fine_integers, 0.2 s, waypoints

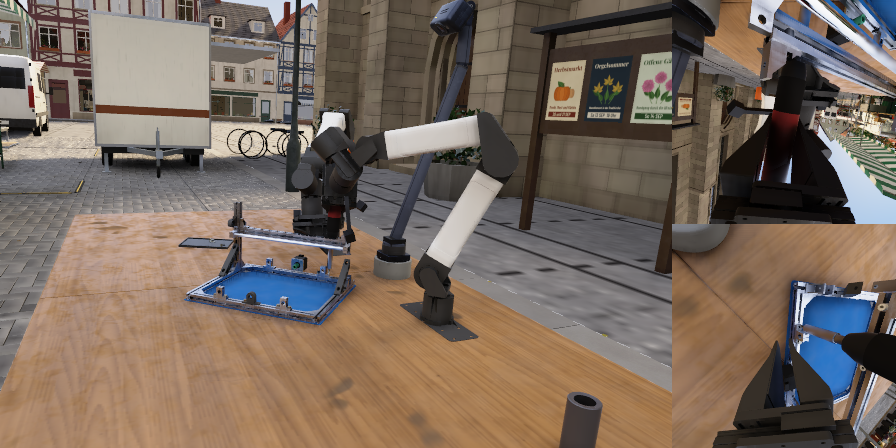R 172 -26 67, 10 45 -89, 37 81 46, 13. L 187 23 185, -22 -88 -42, 96 -27 5, 31. Camera 655 1112 408, -39 -90 -21, -92 39 5
17169,-2586,6700,6103,29839,7510,1342,18659,2262,18499,17654,13026,-10831,3097

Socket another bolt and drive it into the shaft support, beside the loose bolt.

17164,-2595,6686,6120,29847,7488,1346,18826,2105,18172,17690,13163,-10895,2097
